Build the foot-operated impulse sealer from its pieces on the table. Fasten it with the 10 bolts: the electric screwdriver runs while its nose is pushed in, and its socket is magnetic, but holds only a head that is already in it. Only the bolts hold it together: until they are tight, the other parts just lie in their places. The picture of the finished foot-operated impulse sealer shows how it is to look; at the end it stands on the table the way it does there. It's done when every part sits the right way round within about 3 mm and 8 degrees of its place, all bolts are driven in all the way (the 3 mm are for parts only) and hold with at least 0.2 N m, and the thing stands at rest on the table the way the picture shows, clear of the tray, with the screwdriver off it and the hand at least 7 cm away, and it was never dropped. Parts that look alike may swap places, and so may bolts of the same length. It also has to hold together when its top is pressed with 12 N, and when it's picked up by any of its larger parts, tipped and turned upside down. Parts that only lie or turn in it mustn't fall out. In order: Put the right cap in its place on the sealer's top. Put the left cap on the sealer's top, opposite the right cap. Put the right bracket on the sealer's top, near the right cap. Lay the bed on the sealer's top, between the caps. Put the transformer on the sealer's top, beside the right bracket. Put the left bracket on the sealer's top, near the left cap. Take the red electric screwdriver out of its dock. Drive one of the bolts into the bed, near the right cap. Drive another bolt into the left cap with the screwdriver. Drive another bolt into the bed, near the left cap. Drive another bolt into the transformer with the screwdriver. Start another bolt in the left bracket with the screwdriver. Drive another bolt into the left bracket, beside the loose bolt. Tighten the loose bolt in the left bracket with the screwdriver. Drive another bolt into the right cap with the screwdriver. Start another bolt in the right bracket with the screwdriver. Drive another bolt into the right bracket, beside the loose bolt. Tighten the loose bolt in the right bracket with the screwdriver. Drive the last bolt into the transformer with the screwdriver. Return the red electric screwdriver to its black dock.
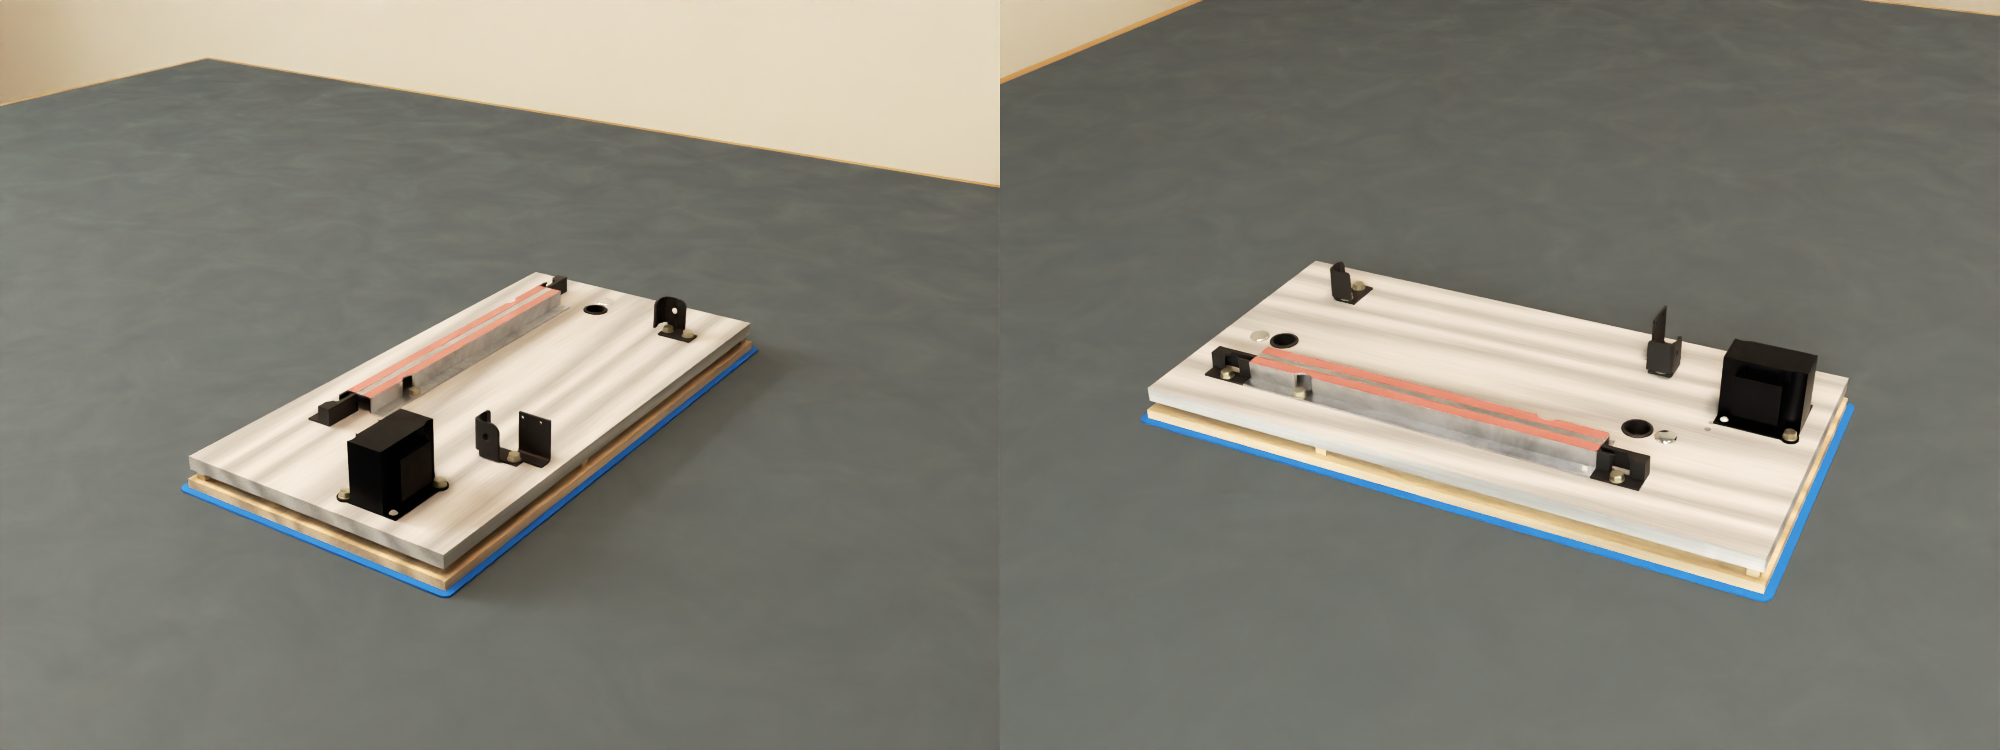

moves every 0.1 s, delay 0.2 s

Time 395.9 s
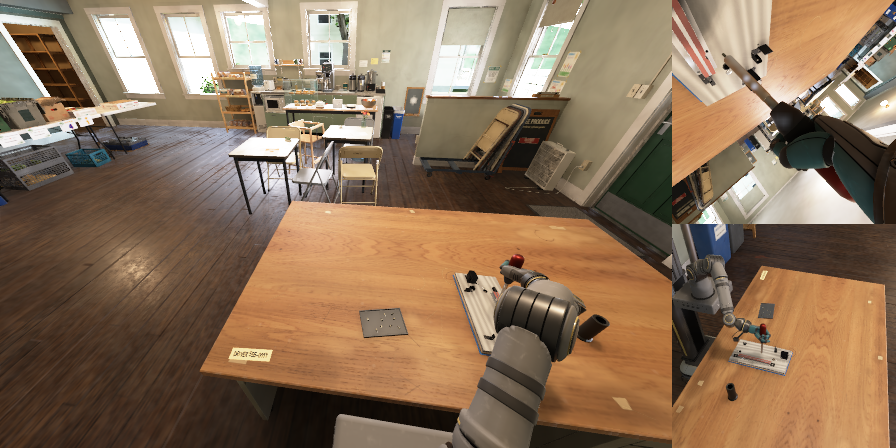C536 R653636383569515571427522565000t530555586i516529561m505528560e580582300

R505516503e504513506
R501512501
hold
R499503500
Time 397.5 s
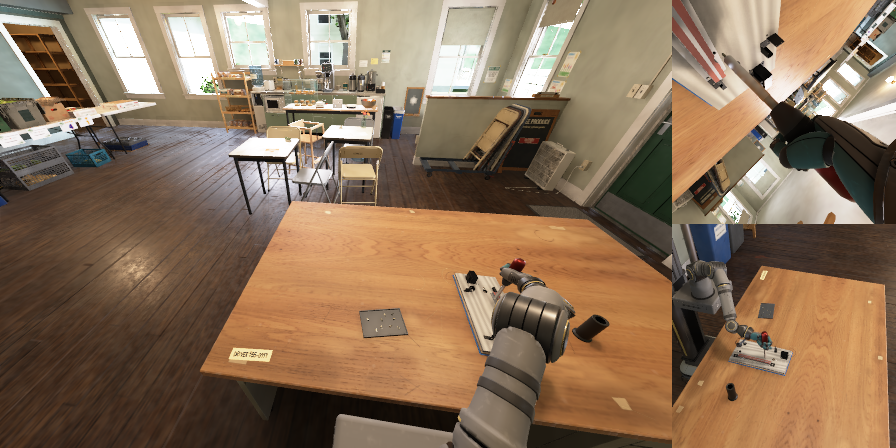C536 R656642384572517567431516570000t530555586i517529561m505528560e582587302

hold
Rm500510485
Ri501507480
hold
Rm499510485
hold
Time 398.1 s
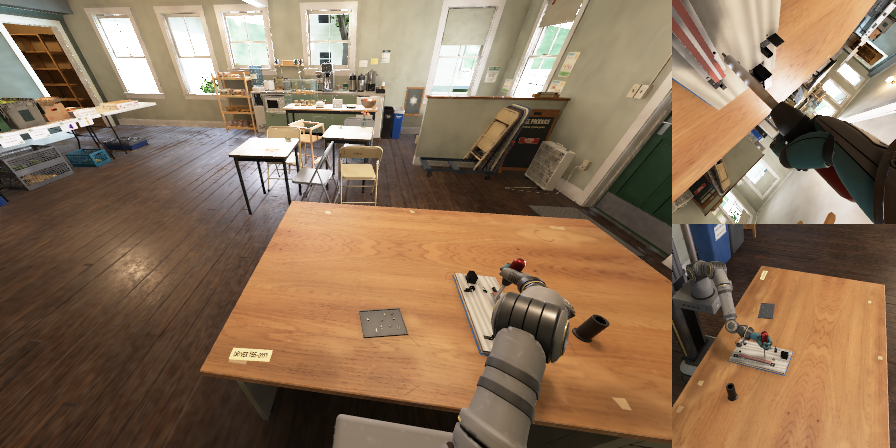C536 R656642384572517567430516570000t530555586i516529561m505528560e582587302

hold
Rt499506496
hold
hold
hold
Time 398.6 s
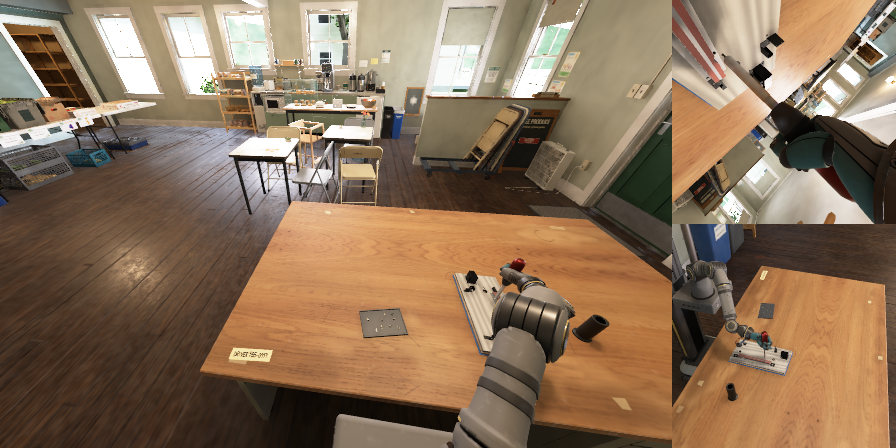C536 R656642384572517567430516570000t531555586i516529561m504528560e582587302

hold
Rm500510485
hold
hold
hold
Rt498506496
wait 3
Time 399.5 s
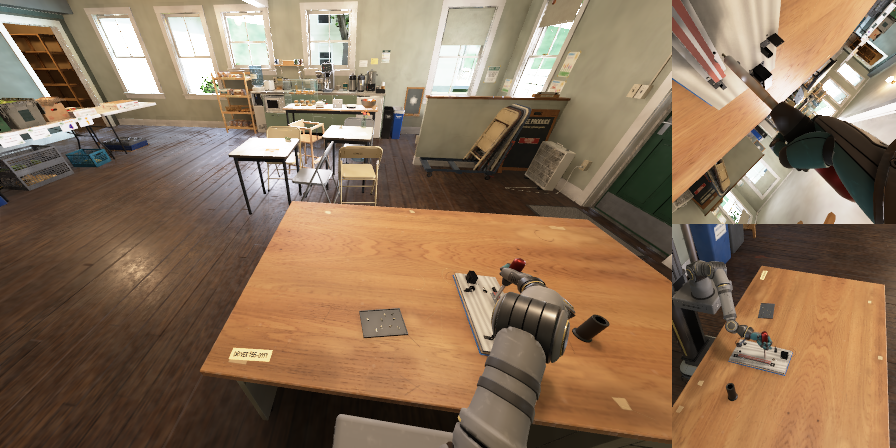C536 R656642384572517567430516570000t531555585i516529561m504528560e582587302

Rm501510485
hold
R501501501t497505496
R503503502
R504504503
R504505502t498505498m500510485
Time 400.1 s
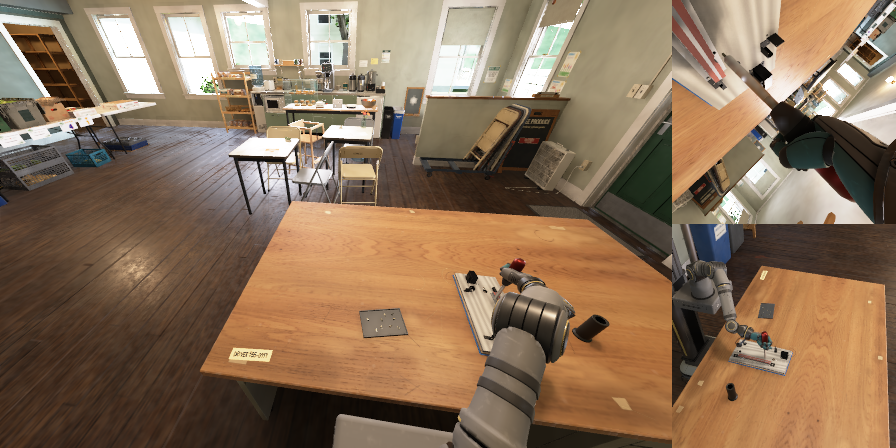C536 R656643385572517567430516570000t530555584i516529561m505528560e582588302

R503504502
R502504501
Rt498505497
R500502500m499510485
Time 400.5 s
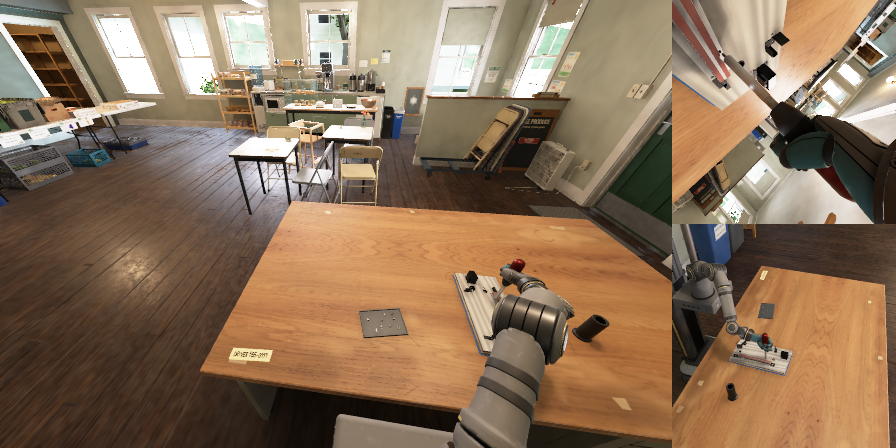C536 R657644385572517568430516570000t530555586i516529561m505528560e583590302

hold
R500501500
hold
hold
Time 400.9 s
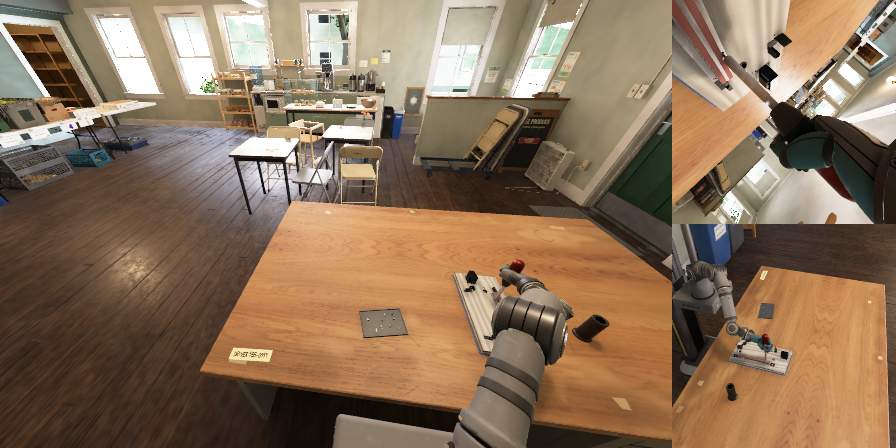C536 R657645385572517567430516570000t530555585i516529561m504528560e583590302

hold
R500500499
hold
R500501499m500510485
R500501500
hold
R500499500
hold
Rm501510485
hold
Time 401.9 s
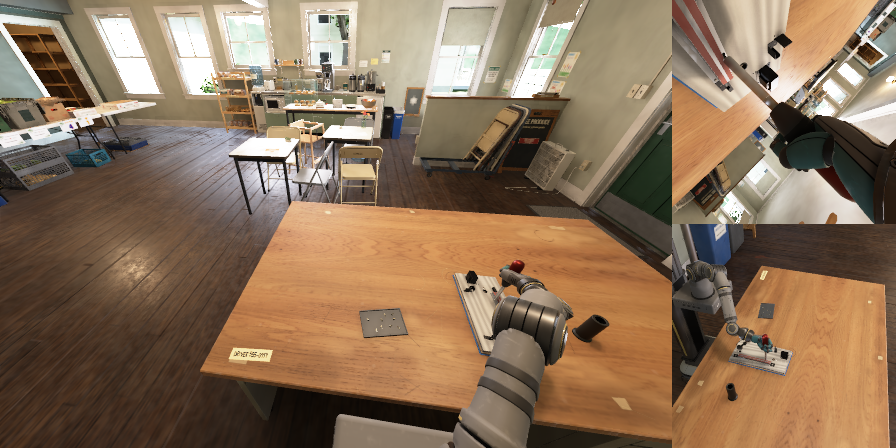C536 R657645386572517567430516570000t530555585i516529561m505528560e583591303

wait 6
Rm500510485
hold
hold
hold
hold
Rm499510485
Rt499505497
hold
hold
hold
hold
hold
R500498500
hold
R500497500m500511485
hold
hold
Rt498505497i502507480
R499499500
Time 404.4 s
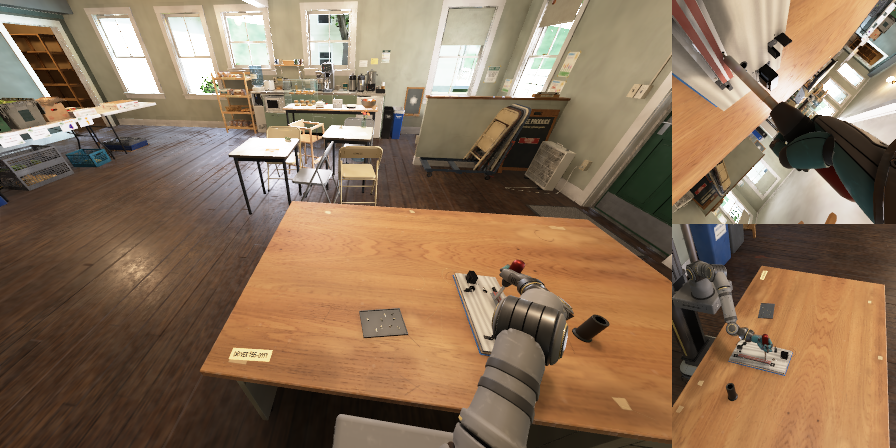C536 R657645385572517567431516570000t531555585i516529561m504528560e583590302

Rm501511485
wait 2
Ri501507480
R500500500
hold
Rm499511485
hold
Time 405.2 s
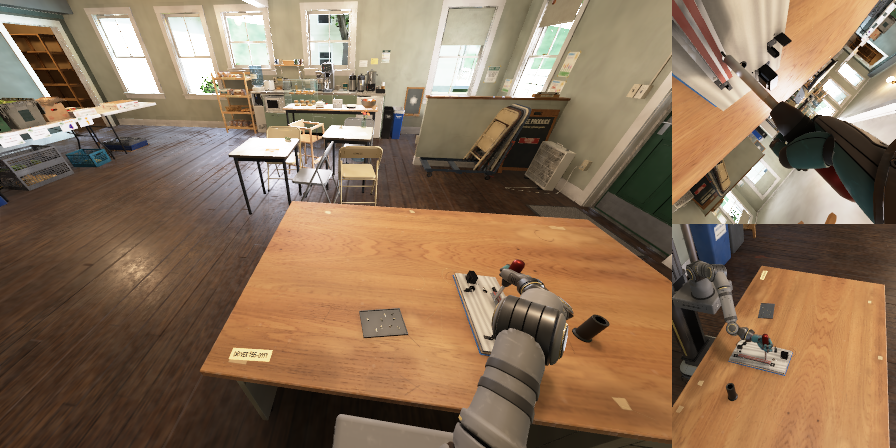C536 R657645386572517567430516570000t531555585i517529561m505528560e583590302

R499500499
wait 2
R500500500
hold
R500500500
R500500500
R500501500
Rt497505497
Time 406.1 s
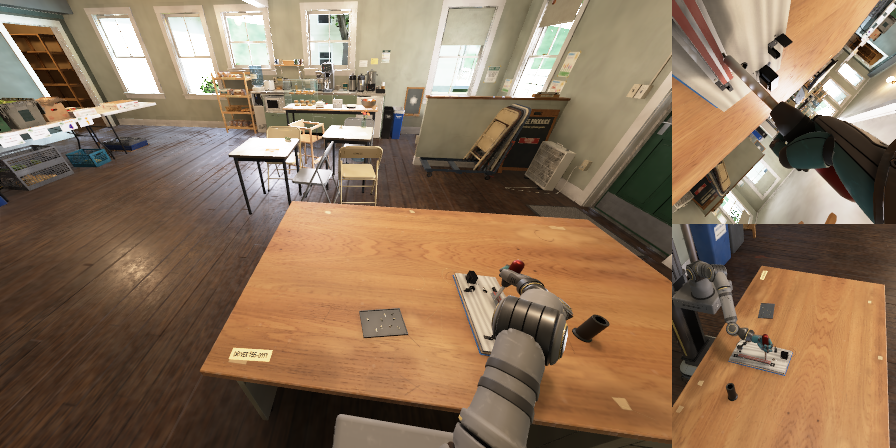C536 R657645385572517567430516570000t531555585i517529561m504528560e583591302

R500501500
hold
R500501500m500511486
hold
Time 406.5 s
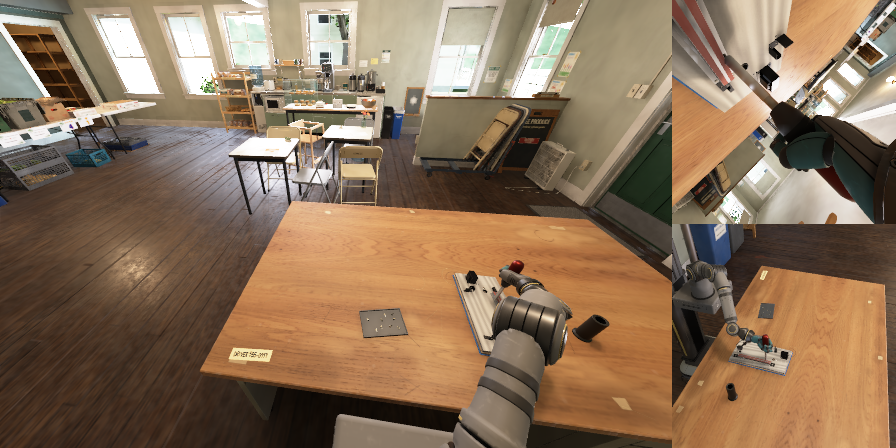C536 R657646386572517567431516570000t530555585i516529561m504528560e583591302

R500501500
hold
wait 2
Rm501510485
Rt498505497
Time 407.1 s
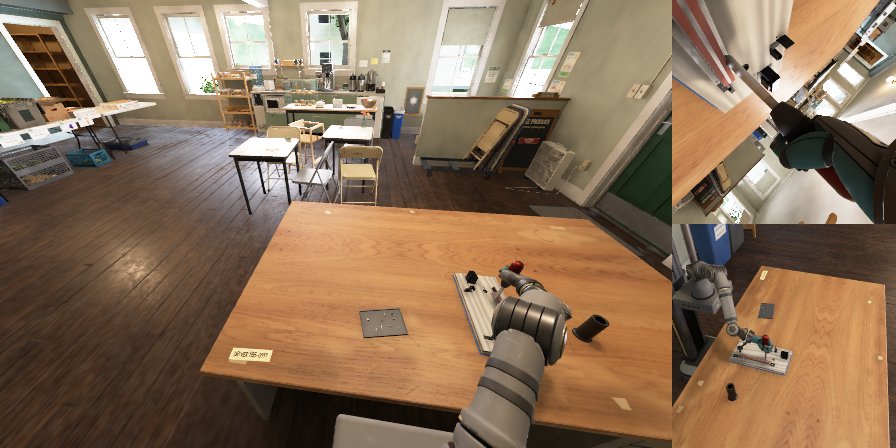C536 R657646386572517567430516570000t530555585i516529561m505528560e584591303

hold
hold
hold
Rm500510485
hold
hold
hold
hold
hold
Rm499510485
Rt499505497
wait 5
R500500500
R500501500
R500503500m500510485
R500505500
R500506500
R500507500
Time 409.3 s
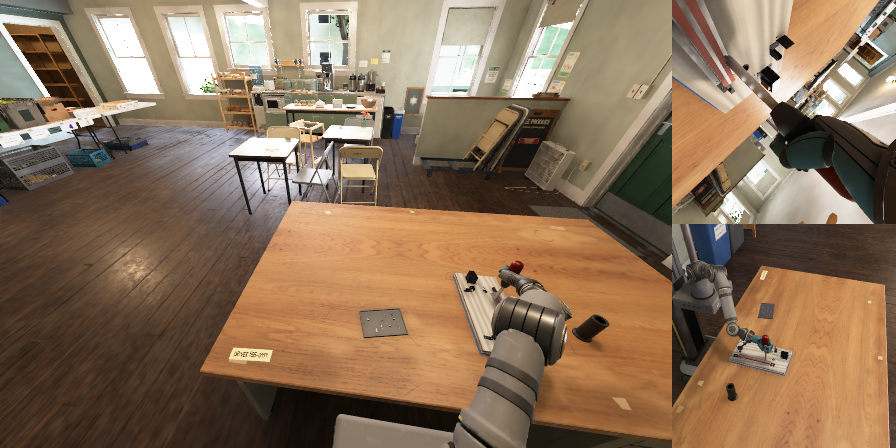C536 R657647386572517567430516570000t531555585i516529561m504528560e584591303

R500507500
Rt498505497m501511486
R500506500
hold
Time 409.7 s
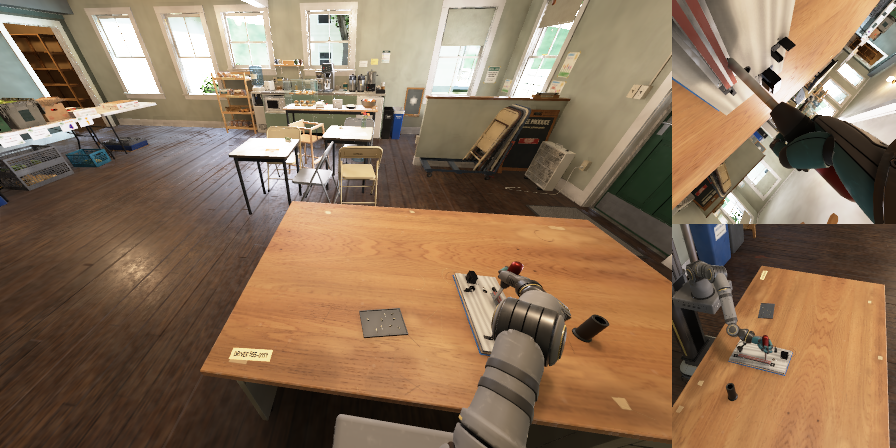C536 R657648386572518567430516570000t531555585i516529561m505528560e584592303

R500506500
hold
R500506500
hold
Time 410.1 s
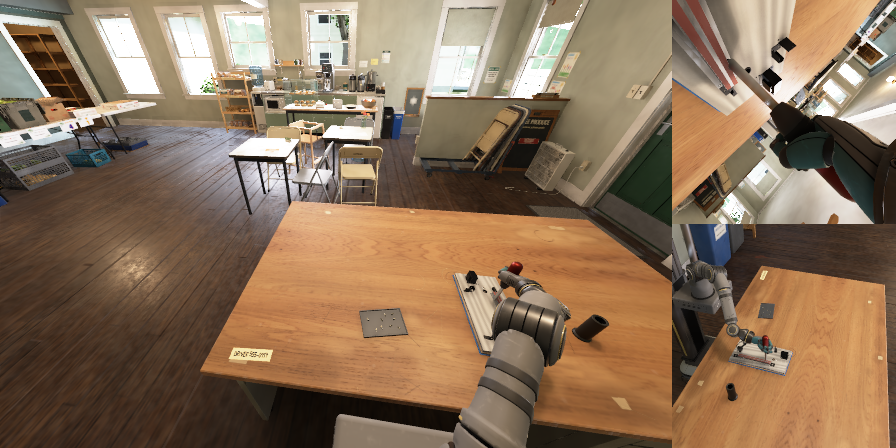C536 R657648386572518567430516570000t531555585i516529561m505528560e584592303

hold
R500506500
hold
hold
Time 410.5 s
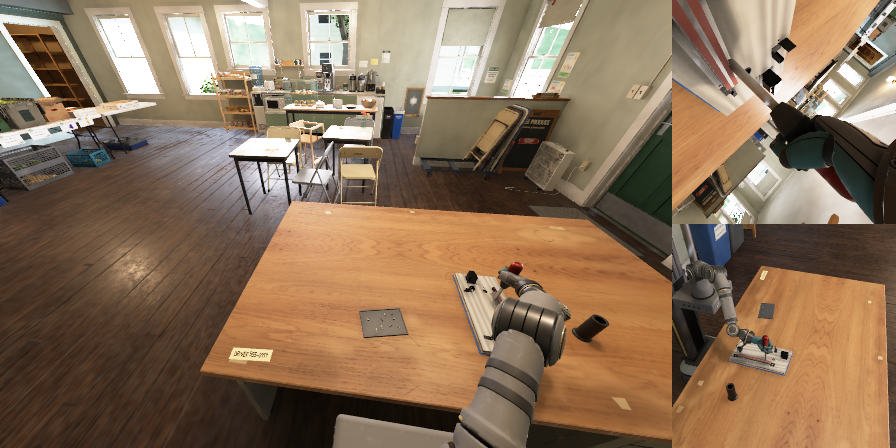C536 R657648386572518567430516570000t531555585i516529561m505528560e584592303

Rm500510485
hold
hold
hold
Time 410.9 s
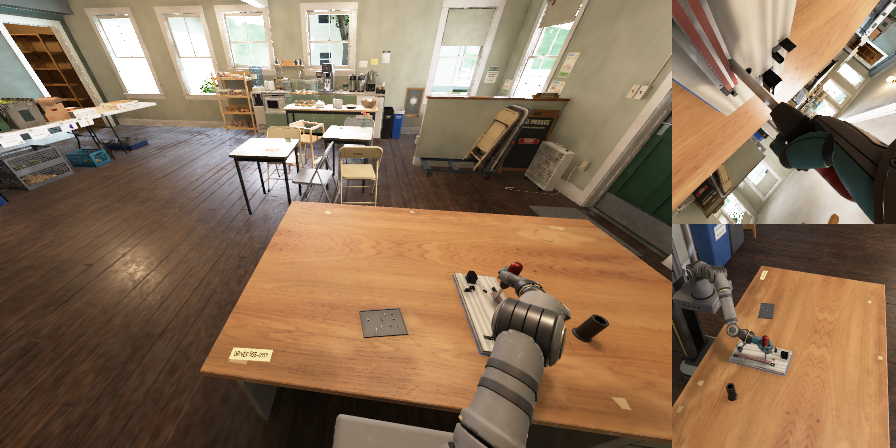C536 R657648386572518567430516570000t531555585i516529561m505528560e584592303

hold
hold
Rt497506497
hold
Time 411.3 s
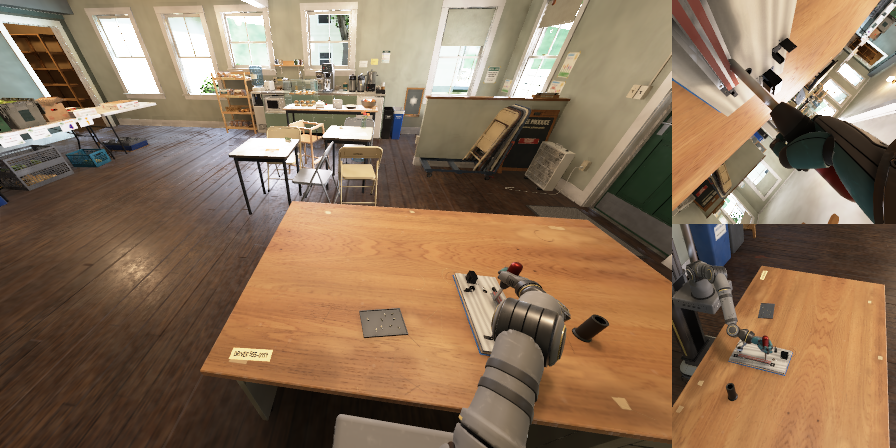C536 R657648386572518567430516570000t531555585i516529561m505528560e584592303

hold
hold
Rm500511486
hold
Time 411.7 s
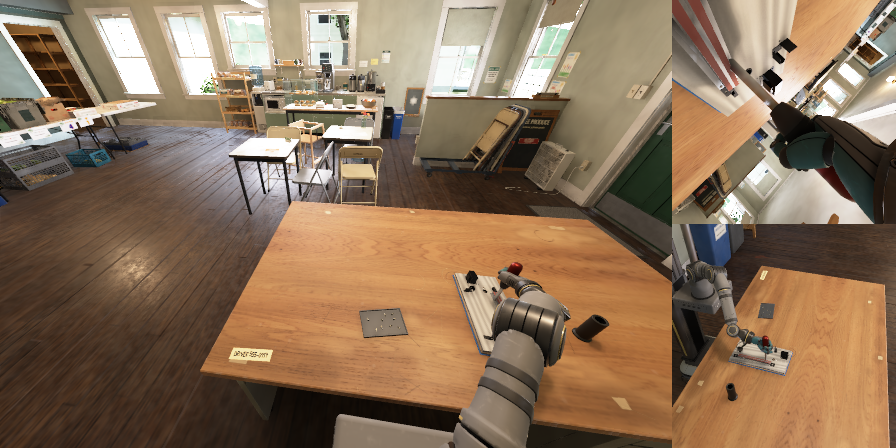C536 R657648386572518567430516570000t530555586i516529561m505528560e584592303

hold
Rt498506496
hold
hold
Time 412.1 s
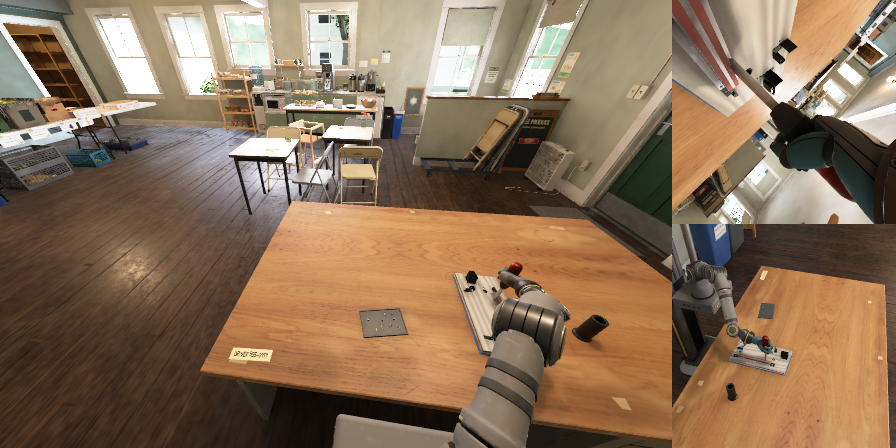C536 R657648386572518567430516570000t530555586i516529561m505529560e584592303

hold
hold
hold
hold
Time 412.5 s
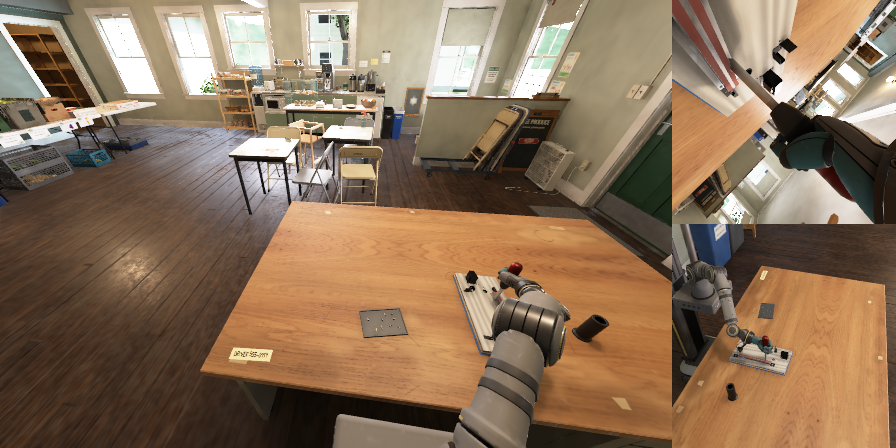C536 R657648386572518567430516570000t530555586i516529561m505529560e584593303

hold
Rm500510485
Rt499506496
R500503500
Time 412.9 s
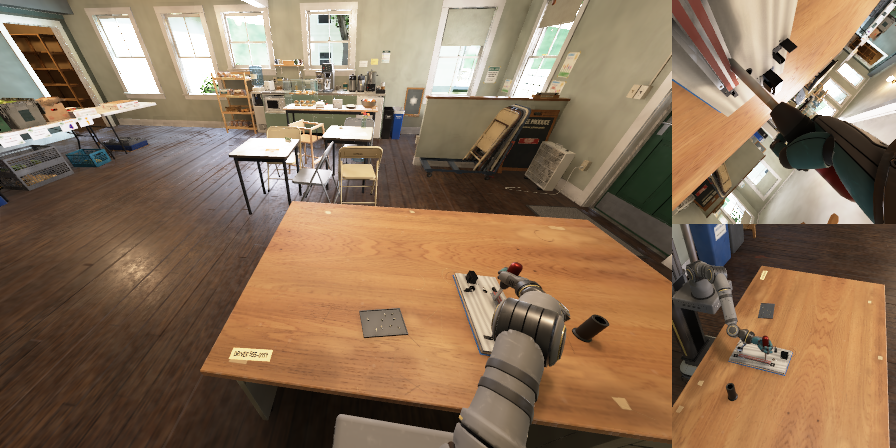C536 R657648386572518567430516570000t530555586i516529561m504528560e584592303

R500499500
R500495500
R498489501
R495485501
R491484501
R489485500500500500500
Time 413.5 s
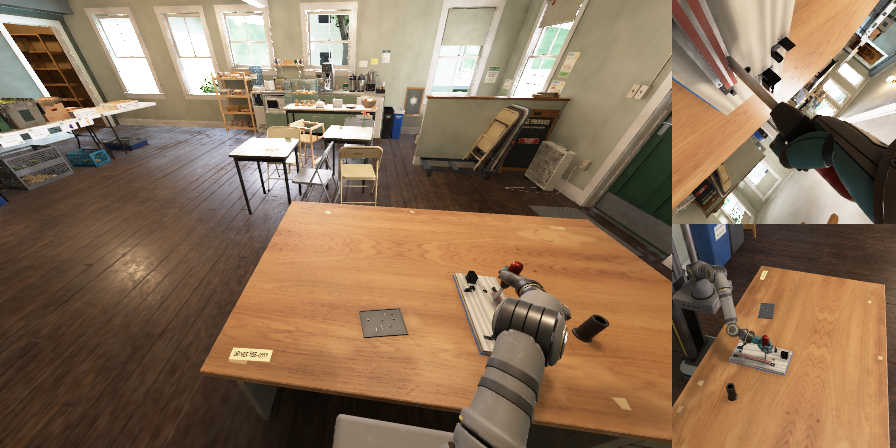C536 R657647386572518567430516570000t531555585i516529561m505528560e584591303

hold
hold
hold
hold
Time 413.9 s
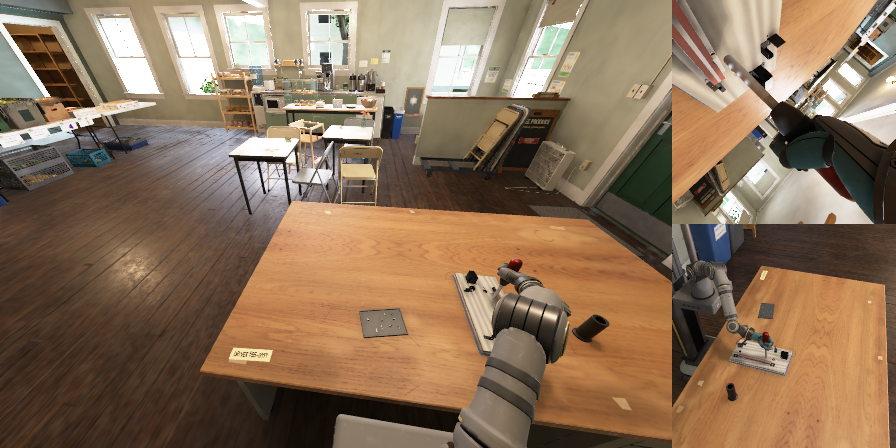C536 R655643386572517567431516570000t531555585i516529561m505528560e582587302

R499499500
hold
hold
hold
hold
hold
hold
hold
hold
Rt498506496
hold
hold
hold
hold
hold
hold
hold
Rt497506497
hold
hold
hold
hold
hold
hold
hold
hold
hold
hold
Rt498507496
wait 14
Rt499506495
hold
hold
hold
hold
Rt498505497
hold
hold
Rt498505498
hold
hold
hold
Ri501507480
hold
hold
hold
hold
hold
hold
hold
hold
Rt497506496
hold
hold
hold
hold
Rt498505497
